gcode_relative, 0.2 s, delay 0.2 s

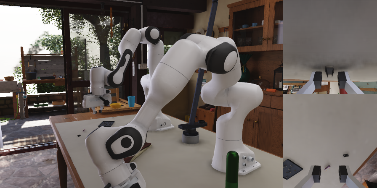R 470 -342 170, 1 0 -100, 94 35 1, 29. L 590 512 18, -33 40 -86, -77 -63 0, 26. Camera 863 1145 487, -42 -90 -14, -90 43 -1

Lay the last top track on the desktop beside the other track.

T1 G91 G1 X0.2 Y0.6 Z0.0 A0.2 B0.1 C0.0 S28.8
T2 G91 G1 X0.0 Y0.0 Z0.5 A0.0 B0.0 C0.0 S0.0
